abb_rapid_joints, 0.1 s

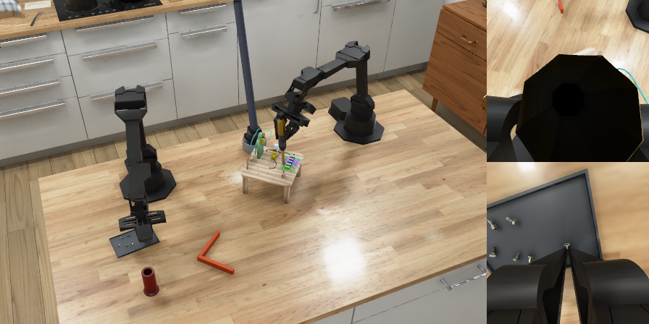R joints -15 4 129 0 47 -8, 349 -546 15, 0 0 -100, 11 99 0, 2. L joints 66 15 72 2 68 -5, 266 -8 232, 15 -40 -91, -94 -33 -1, 28. Camera 1589 -671 1310, -73 28 -63, 37 93 -1
T_ROB_R: MoveAbsJ [-14.7,3.7,129.3,-0.1,46.8,-8.4], vmax, fine, tool0;
T_ROB_R: g_MoveTo 1.8;
T_ROB_L: MoveAbsJ [66.1,14.9,72.5,1.7,67.7,-5.0], vmax, fine, tool0;
T_ROB_L: g_MoveTo 27.5;

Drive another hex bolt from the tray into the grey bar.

T_ROB_R: g_MoveTo 0.0;
T_ROB_L: g_MoveTo 22.6;
